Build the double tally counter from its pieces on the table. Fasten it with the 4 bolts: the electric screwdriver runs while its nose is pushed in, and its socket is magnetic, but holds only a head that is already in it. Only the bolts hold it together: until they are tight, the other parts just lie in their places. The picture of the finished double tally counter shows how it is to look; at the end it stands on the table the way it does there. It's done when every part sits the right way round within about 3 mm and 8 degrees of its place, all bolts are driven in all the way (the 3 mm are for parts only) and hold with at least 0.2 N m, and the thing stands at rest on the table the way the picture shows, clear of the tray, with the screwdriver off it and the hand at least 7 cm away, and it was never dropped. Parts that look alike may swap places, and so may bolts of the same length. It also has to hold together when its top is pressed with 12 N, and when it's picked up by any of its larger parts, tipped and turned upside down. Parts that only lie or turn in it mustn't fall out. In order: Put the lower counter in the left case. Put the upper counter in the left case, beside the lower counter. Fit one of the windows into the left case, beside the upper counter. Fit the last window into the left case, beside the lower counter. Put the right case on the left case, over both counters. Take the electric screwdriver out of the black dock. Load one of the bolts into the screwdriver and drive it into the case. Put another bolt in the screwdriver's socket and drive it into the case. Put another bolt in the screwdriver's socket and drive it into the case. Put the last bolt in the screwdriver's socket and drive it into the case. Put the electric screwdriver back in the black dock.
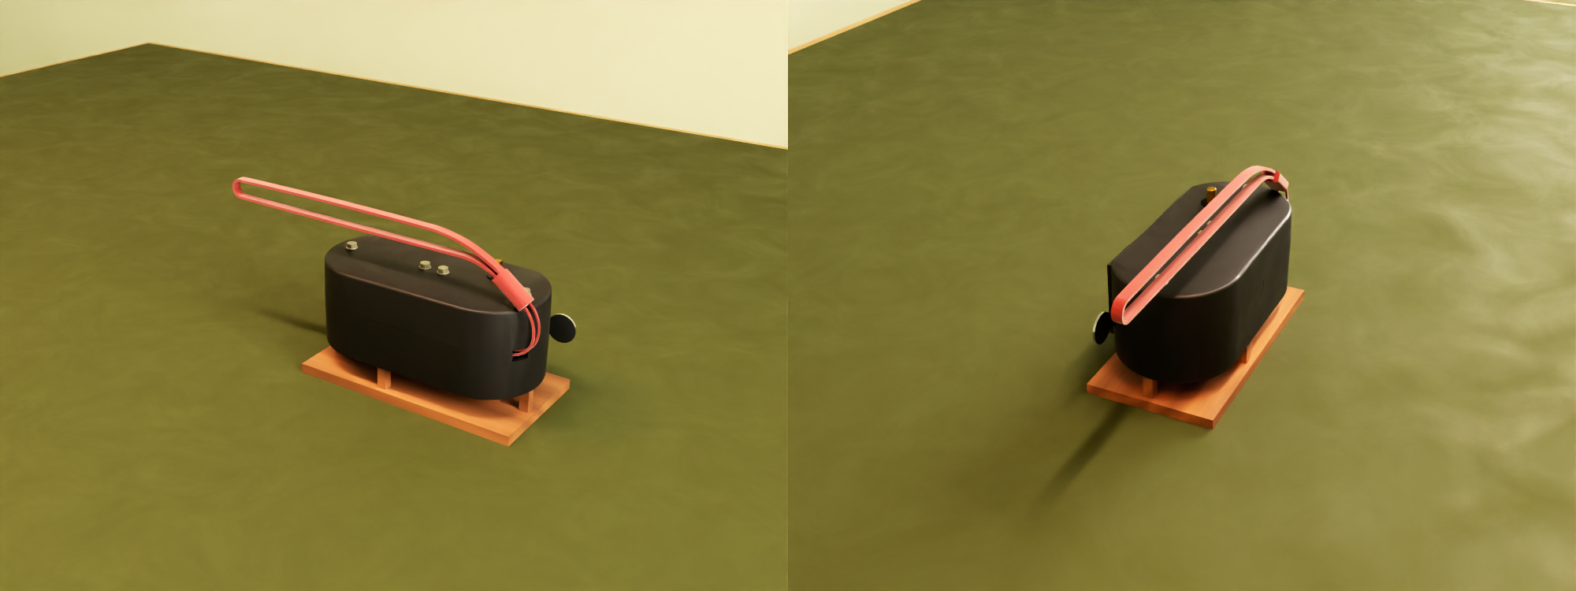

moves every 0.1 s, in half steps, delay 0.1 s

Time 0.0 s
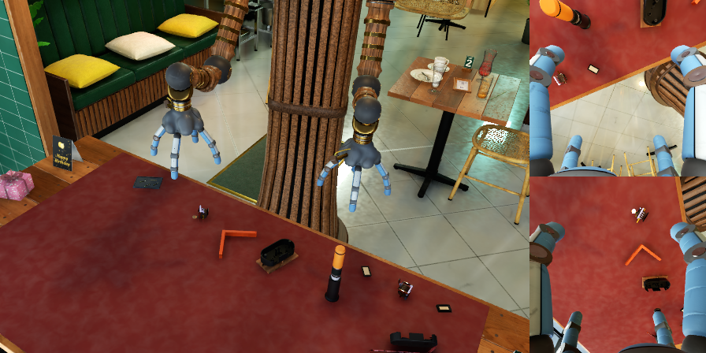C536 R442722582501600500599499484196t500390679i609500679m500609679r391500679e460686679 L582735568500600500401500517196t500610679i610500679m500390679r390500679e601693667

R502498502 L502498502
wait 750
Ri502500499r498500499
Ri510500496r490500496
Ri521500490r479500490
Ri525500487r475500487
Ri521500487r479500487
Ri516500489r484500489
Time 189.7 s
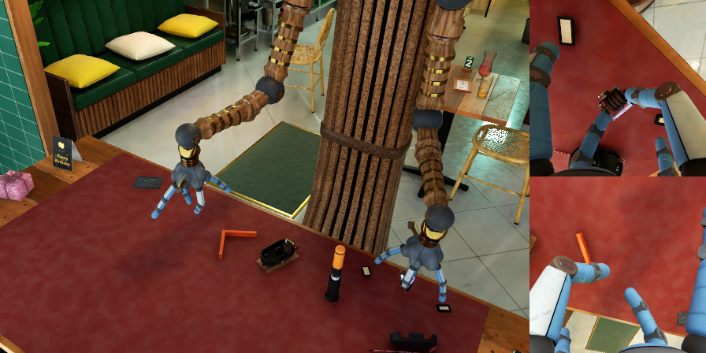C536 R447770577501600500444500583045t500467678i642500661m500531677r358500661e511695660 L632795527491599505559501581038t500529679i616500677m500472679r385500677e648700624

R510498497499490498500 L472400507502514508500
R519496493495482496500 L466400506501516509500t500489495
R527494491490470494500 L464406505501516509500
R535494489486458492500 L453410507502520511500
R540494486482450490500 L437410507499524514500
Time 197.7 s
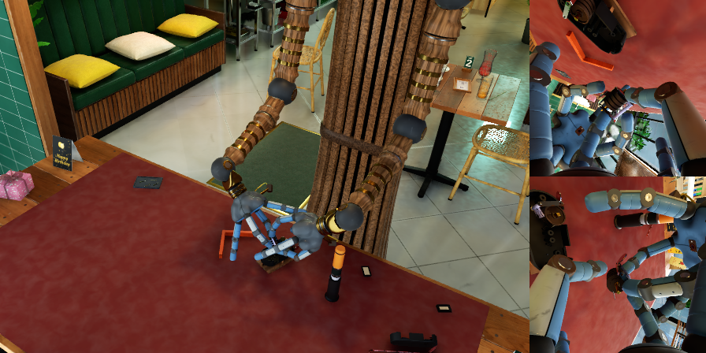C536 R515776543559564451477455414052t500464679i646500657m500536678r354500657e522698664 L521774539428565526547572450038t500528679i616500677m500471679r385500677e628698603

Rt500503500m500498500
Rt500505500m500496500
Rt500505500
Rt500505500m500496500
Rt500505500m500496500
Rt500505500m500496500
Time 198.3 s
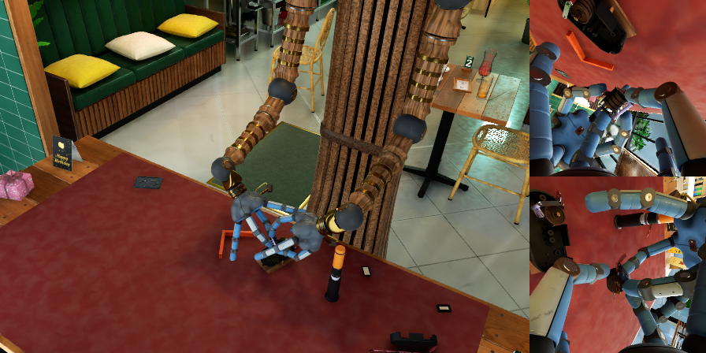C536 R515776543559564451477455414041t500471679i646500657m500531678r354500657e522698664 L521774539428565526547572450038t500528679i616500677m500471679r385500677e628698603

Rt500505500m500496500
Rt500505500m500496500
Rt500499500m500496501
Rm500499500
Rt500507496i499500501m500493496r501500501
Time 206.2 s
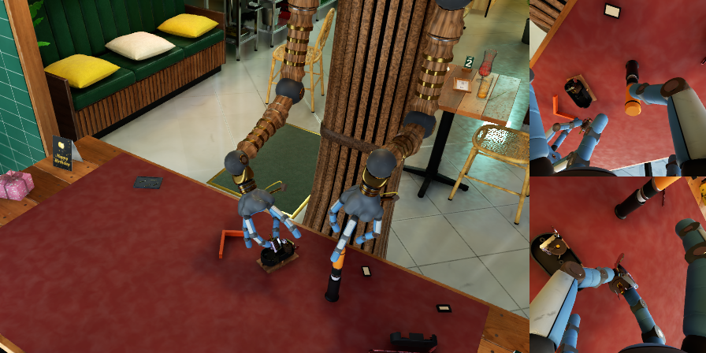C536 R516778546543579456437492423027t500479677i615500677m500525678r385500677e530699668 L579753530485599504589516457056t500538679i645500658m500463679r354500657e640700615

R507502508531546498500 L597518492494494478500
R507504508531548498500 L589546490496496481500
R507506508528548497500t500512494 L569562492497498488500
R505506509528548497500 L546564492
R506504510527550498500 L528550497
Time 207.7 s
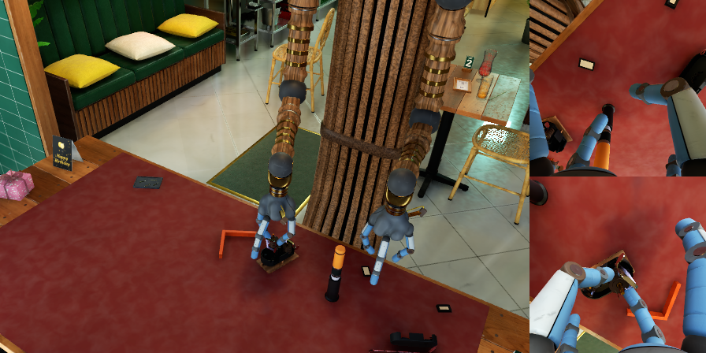C536 R519783552497599488421505561027t500479678i615500677m500525678r385500677e532699665 L606770526500600500592500461056t500538679i645500658m500463679r354500657e646700622

R505506509506548510500
R501518506505534509500
R506534503502516503500
R502534503501506502500
R499522505500502500500
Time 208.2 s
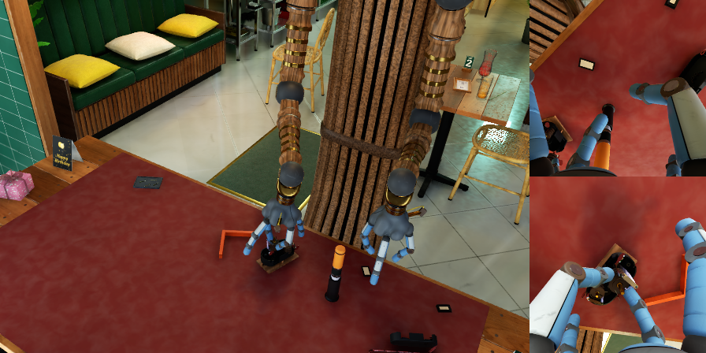C536 R520789554487599496444496583027t500479678i615500677m500525678r385500677e529698659 L606769526500600500592500461056t500538679i645500658m500463679r354500657e646700622

R498512504
R499506503500500500500
R501504502
hold
R499502503
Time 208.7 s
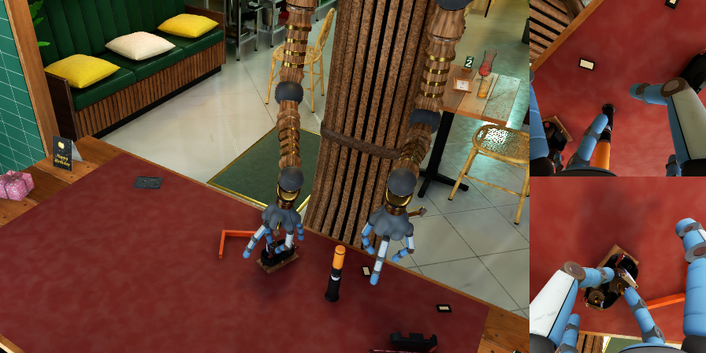C536 R520792554487599496444496583027t500479678i615500677m500525678r385500677e528698658 L606769526500600500592500461056t500537679i645500658m500463679r354500657e646700623

hold
R499500503
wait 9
Rm500482491
hold
hold
hold
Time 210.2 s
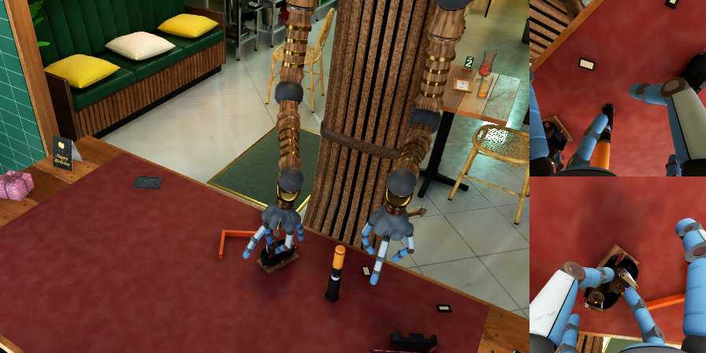C536 R520793554487599496444496583027t500479678i615500677m500525678r385500677e528698658 L606769526500600500592500461056t500538679i645500658m500463679r354500657e646700622

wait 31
Rm499482490
hold
hold
hold
hold
hold
hold
hold
hold
hold
hold
hold
hold
hold
hold
hold
hold
hold
hold
hold
R502500503
R502500503499502503500
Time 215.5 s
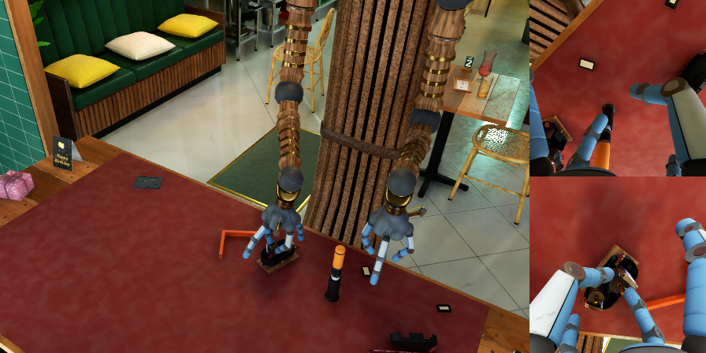C536 R520793554487599496444496583026t500479678i615500677m500525678r385500677e528698658 L606769526500600500592500461056t500538679i645500658m500463679r354500657e646700622

hold
R501498502
R501498502501502502500
hold
R501500502501502502500
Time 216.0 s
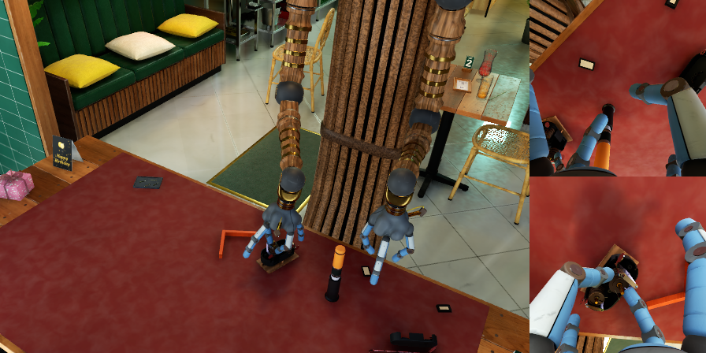C536 R520793554485599497446495584026t500479678i615500677m500525678r385500677e528698658 L606769526500600500592500461056t500538679i645500658m500463679r354500657e646700622

R499500503499504503500
R499500503
R501500502499502503500m500482491
R500498500502502503500
R500498500502502503500
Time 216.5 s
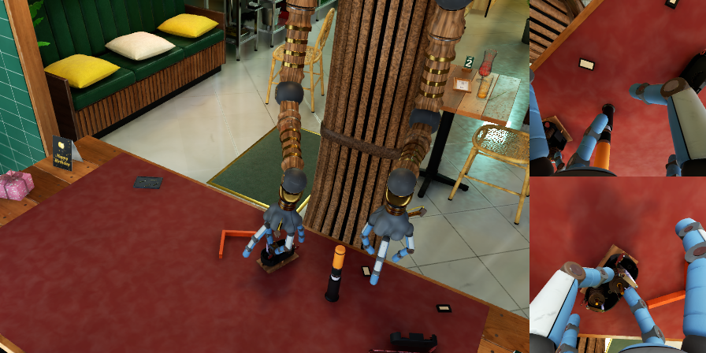C536 R520793554483598497448494585026t500479678i615500677m500525678r385500677e528698657 L606769526500600500592500461056t500538679i645500658m500463679r354500657e646700622

R501500502499502503500
R502504503499502503500
R501506502501502502500
R498506501
R499508503
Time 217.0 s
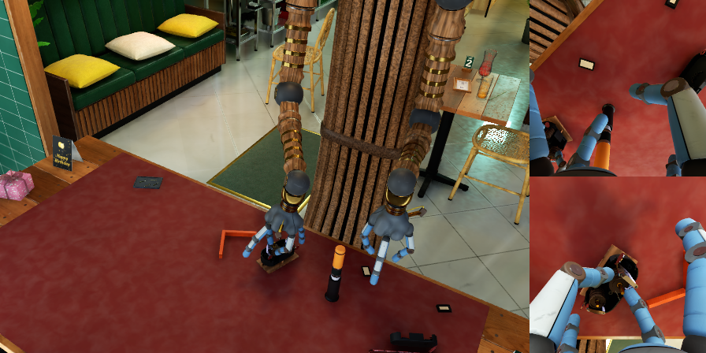C536 R520794554480598498450491586026t500479678i615500677m500525678r385500677e528697655 L606769526500600500592500461056t500538679i645500658m500463679r354500657e646700622

R499510503
R499510503
R499508503
R501506502
R501504502
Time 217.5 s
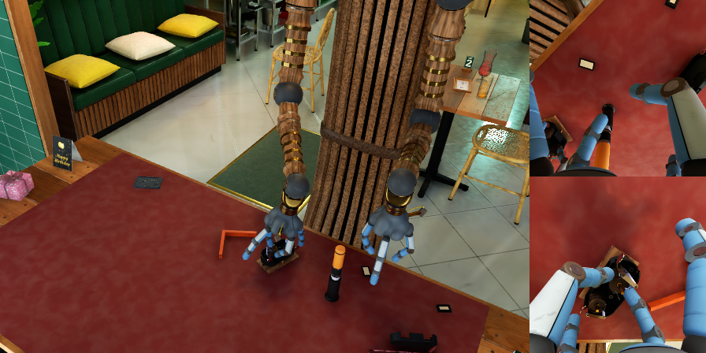C536 R520797554480598499450491586026t500479678i615500677m500525678r385500677e527697654 L606769526500600500592500461056t500538679i645500658m500463679r354500657e646700622

R501504502
hold
R499500503
R499502503
hold
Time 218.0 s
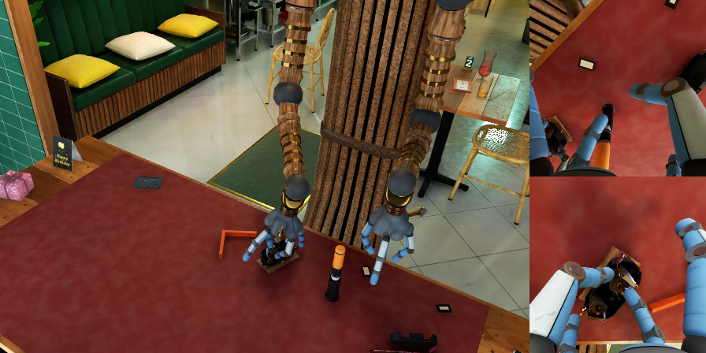C536 R520798554480598499450491586026t500479678i615500677m500525678r384500677e527697654 L606769526500600500592500461056t500537679i645500658m500463679r354500657e646700622

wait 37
R499498503
R498498504
R497498502498500501500
hold
R499498503
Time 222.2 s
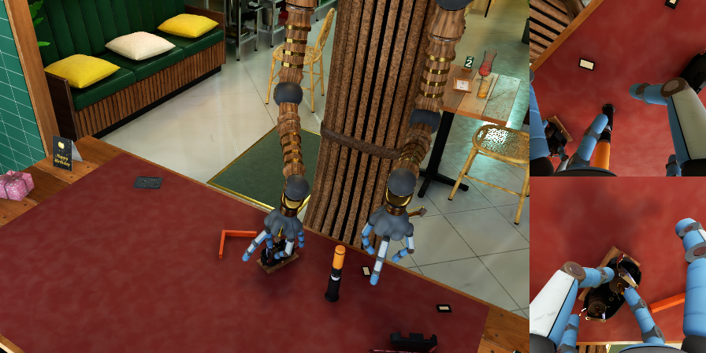C536 R520799554480598498450491586026t500479678i615500677m500525678r383500677e527697654 L606769526500600500592500461056t500537679i645500658m500463679r354500657e646700622

hold
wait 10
Rm499482490
hold
hold
hold
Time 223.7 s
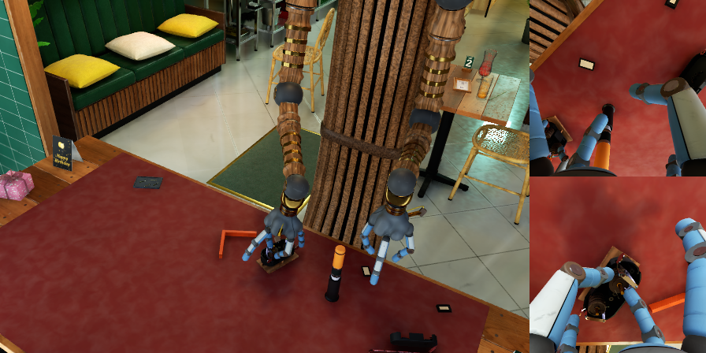C536 R520799554480598498450491586026t500479678i615500677m500525678r383500676e527697654 L606769526500600500592500461056t500538679i645500658m500463679r354500657e646700622

hold
hold
Rm500482491
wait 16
Rm500482490
hold
hold
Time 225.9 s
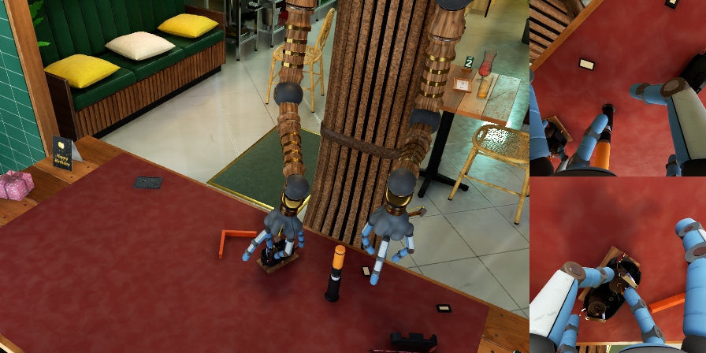C536 R520799554480598498450491586026t500479678i615500677m500525678r383500676e527697654 L606769526500600500592500461056t500537679i645500658m500463679r354500657e646700622

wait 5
R499500503
R499502503
R499502503
R498502501
hold
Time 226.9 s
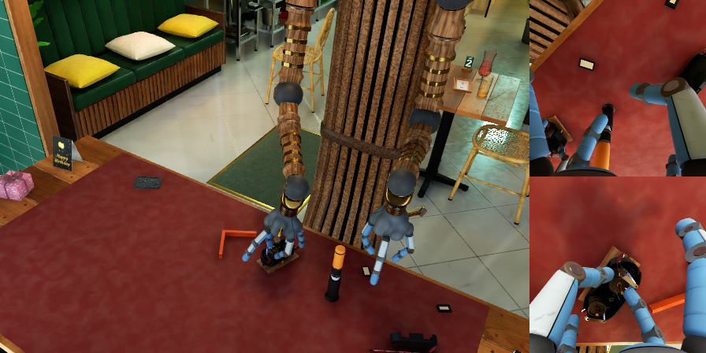C536 R520799554480598498450492586026t500479678i615500677m500525678r383500676e527697654 L606769526500600500592500461056t500538679i645500658m500463679r354500657e646700622

hold
R499500503
R499502503
hold
R499502503
hold
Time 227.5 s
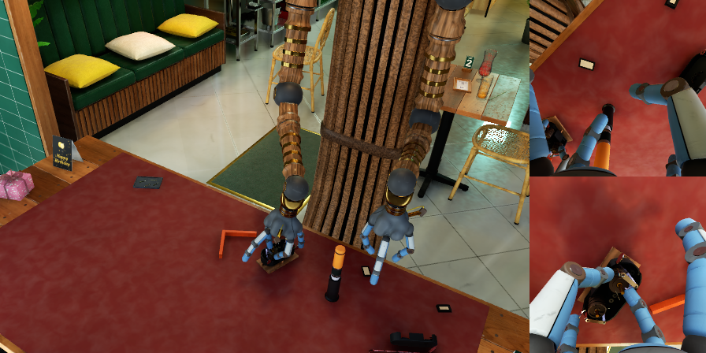C536 R520800554480598498450492586026t500479678i615500677m500524677r384500677e527697654 L606769526500600500592500461056t500538679i645500658m500463679r354500657e646700622

R500502504m499483491
R498504504
hold
hold
hold
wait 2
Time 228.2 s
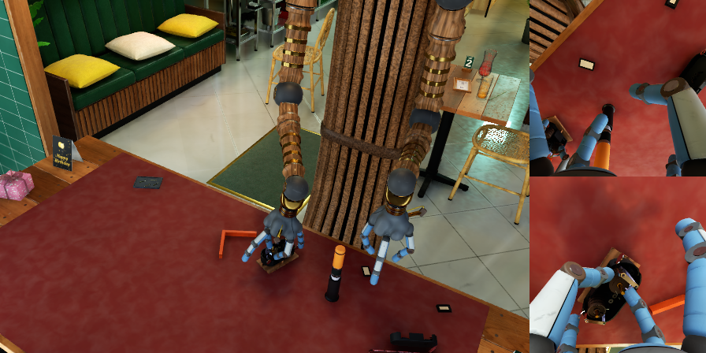C536 R519800554480598498450492586026t500479678i615500677m500524677r384499677e527697654 L606770526500600500592500461056t500538679i645500658m500463679r354500657e646700622

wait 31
Rm499484492
hold
hold
Rm499483491
hold
hold
hold
R500500504
R500498504
R499498503
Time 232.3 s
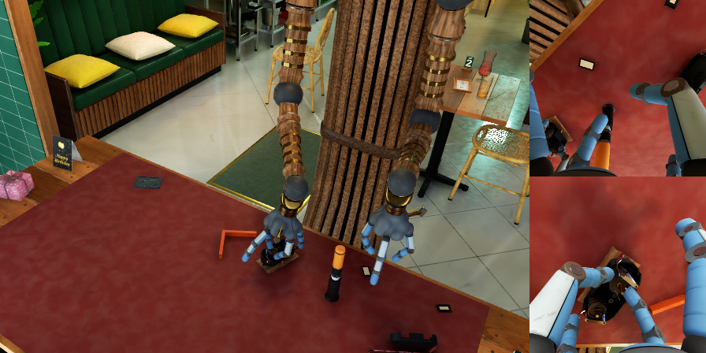C536 R520800554480598498450492586026t500479678i615500677m500524677r384499677e527697654 L606770526500600500592500461056t500538679i645500658m500463679r354500657e646700622

R499494503
hold
R501496502
hold
hold
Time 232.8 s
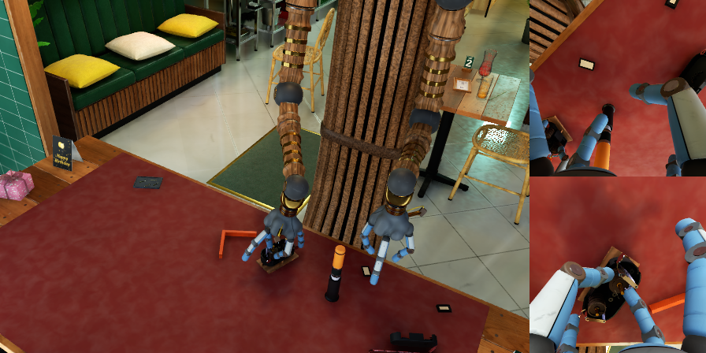C536 R520799554480598498450492586026t500479678i615500677m500524677r384500677e527697655 L606769526500600500592500461056t500537679i645500658m500463679r354500657e646700622

R499498503
hold
hold
hold
hold
hold
hold
hold
hold
Rm500483491
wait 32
R499500503
hold
R501500502
R501500502
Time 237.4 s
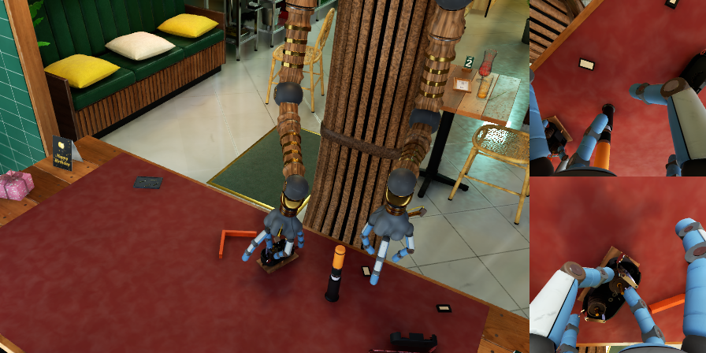C536 R520799554480598498450492586026t500479678i615500677m500524677r384500677e527697655 L606769526500600500592500461056t500537679i645500658m500463679r354500657e646700622

hold
R499500503
hold
R499500503
R499502503
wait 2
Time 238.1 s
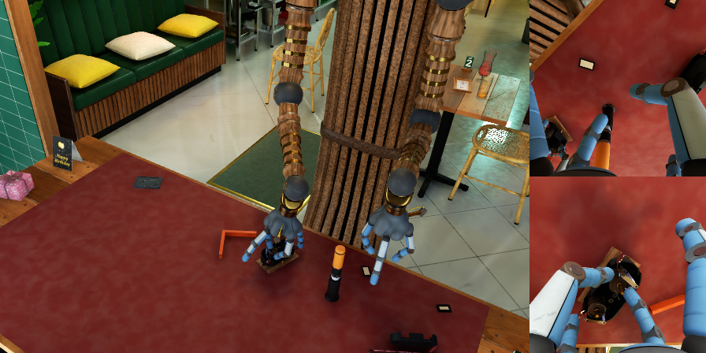C536 R520800554480598498450492586026t500479678i615500677m500524677r384500677e527697654 L606769526500600500592500461056t500538679i645500658m500463679r354500657e646700622

R500500500
hold
hold
hold
hold
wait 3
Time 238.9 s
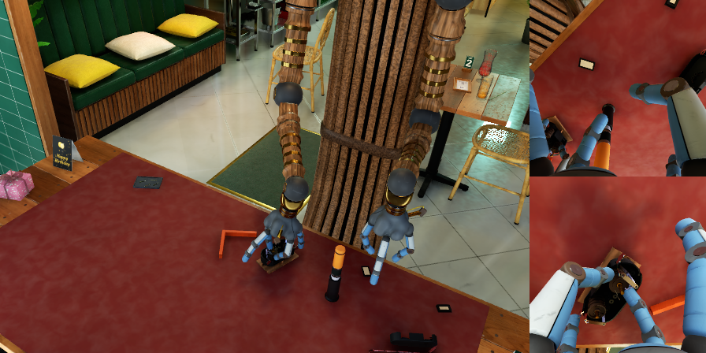C536 R520800554480598498450491586026t500479678i615500677m500524677r384500677e527697654 L606769526500600500592500461056t500538679i645500658m500463679r354500657e646700622

Rm501483492
hold
hold
Rm499483491
hold
hold
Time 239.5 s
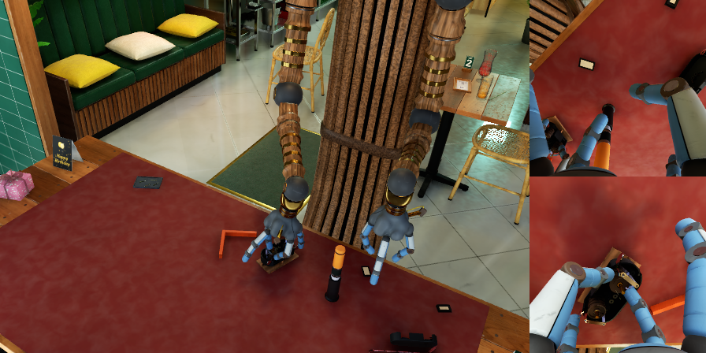C536 R520800554480598498450491586026t500479678i615500677m501525678r384500677e527697654 L606769526500600500592500461056t500538679i645500658m500463679r354500657e646700622

hold
Rm499483491
hold
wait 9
Rm498482491
hold
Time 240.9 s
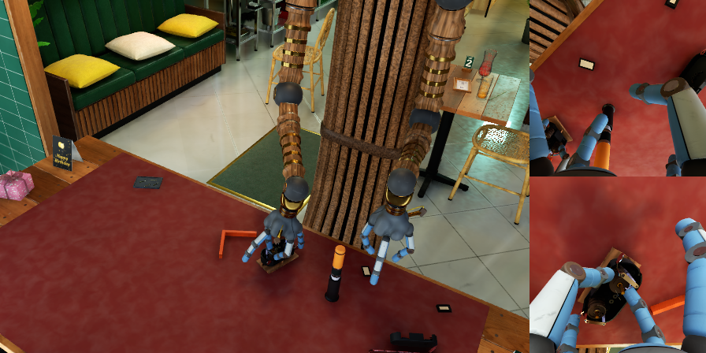C536 R520800554480598498450491586026t500479678i615500677m501525678r384500677e527697654 L606769526500600500592500461056t500538679i645500658m500463679r354500657e646700622

hold
Rm500482491
R499500503
hold
hold
